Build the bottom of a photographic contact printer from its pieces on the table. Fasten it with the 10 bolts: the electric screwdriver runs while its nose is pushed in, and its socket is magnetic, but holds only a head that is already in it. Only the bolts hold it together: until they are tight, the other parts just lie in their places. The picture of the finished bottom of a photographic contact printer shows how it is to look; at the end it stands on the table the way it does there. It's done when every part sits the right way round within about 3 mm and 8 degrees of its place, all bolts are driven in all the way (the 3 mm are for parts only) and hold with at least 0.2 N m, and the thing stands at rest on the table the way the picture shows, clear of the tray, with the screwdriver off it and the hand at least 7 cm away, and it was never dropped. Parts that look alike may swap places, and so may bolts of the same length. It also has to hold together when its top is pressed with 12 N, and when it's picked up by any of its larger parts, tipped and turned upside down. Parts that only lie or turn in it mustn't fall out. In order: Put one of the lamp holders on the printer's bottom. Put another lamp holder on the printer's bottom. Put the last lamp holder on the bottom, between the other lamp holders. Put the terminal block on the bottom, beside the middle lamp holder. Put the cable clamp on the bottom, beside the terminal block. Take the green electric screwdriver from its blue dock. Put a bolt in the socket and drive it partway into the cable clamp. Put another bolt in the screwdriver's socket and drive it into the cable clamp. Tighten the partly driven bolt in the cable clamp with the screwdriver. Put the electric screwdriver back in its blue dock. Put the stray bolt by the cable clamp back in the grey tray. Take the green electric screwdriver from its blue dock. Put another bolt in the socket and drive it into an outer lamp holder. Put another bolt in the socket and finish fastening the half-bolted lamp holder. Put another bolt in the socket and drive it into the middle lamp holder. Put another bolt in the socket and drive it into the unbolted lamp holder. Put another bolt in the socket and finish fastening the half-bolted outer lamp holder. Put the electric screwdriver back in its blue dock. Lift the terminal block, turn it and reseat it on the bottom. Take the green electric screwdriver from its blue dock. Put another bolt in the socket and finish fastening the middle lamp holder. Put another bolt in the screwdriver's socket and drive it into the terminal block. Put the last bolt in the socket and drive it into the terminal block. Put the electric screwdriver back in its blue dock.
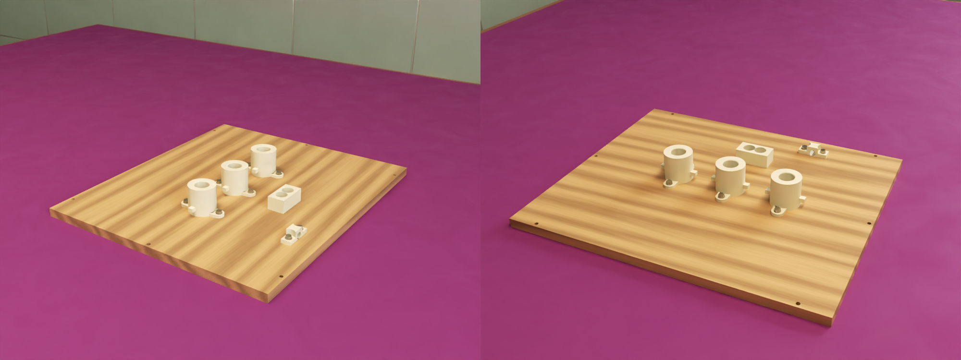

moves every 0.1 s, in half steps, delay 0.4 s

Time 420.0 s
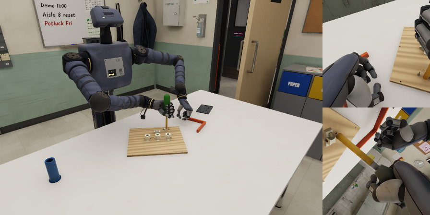C523 R516622502557509419580515558000t536562603i520534573m505533572r492528569l479527568e427586465 L532645530470591471432501573003t518467607i518440608m506457575r490459566l478461559e533572637

hold
hold
R498500501r497516486
R501500502i501509483
